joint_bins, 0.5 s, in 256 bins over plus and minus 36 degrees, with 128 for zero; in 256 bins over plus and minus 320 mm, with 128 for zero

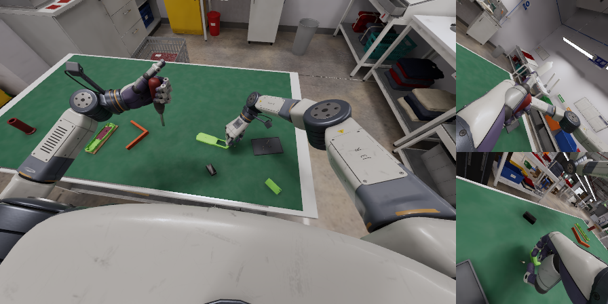R joints 75 -2 -121 36 -29 71 64, 533 43 25, -5 8 -100, -69 72 9, 6, tips 18 32 106, 18 62 108, 7 43 74, -10 40 66, -21 39 60. L joints -4 57 7 116 135 -46 22, 448 219 370, -17 -99 0, -99 17 1, 0, tips 65 -96 79, 21 -39 81, 5 -35 75, -11 -28 64, -28 -42 74. Torso joints 723. Base. Head 9 60. Camera 116 10 658, 49 8 -87, 15 -99 0

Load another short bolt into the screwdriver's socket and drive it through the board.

127 127 128 125 128 129 127 17 128 128 128 128 128 128 128 128 128 128 128 128 128 128 128 128 128 128 129 128 128 128 0 128 128 128 128 128 128 128 128 128 128 128 128 128 128 128 128 128 128 128 128 128
